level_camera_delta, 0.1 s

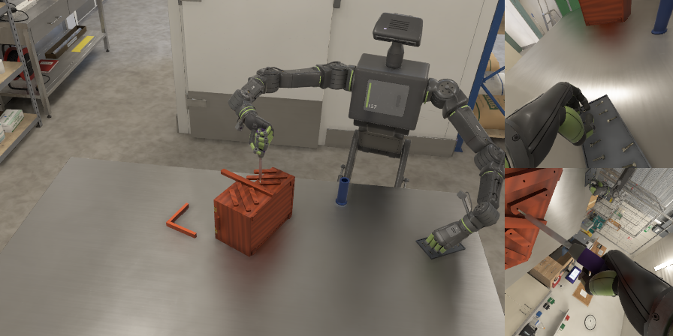R 30 956 1366, -19 23 -95, 97 18 -15, 0, tips 35 62 103, 20 35 71, 5 34 70, -9 31 65, -21 38 54. L 674 1307 1292, -10 96 27, 94 0 33, 0, tips 18 -35 106, 19 -58 108, 7 -43 74, -10 -40 66, -22 -39 60. Base. Camera 2090, 1 60 80, 100 -1 0

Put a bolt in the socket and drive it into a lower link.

R500501501501500500500t499502499i502509487m500510488r499512486l501501500 L500500500500500500501t500500500i500500500m500500499r500500499l500500500 B500500500
